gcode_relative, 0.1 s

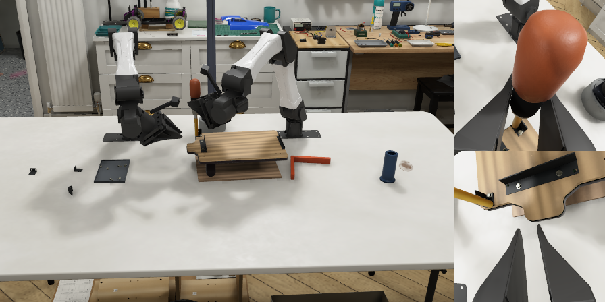R 320 -114 129, -29 63 -72, 95 9 -30, 17. L 239 -65 204, -59 -69 -43, -77 64 3, 30. Camera 1876 -40 835, -90 5 -44, 5 100 0

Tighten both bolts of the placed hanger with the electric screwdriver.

T1 G91 G1 X0.0 Y0.0 Z0.0 A0.0 B0.0 C0.0 S17.3
T2 G91 G1 X-0.1 Y0.1 Z0.4 A0.0 B0.0 C0.0 S18.3
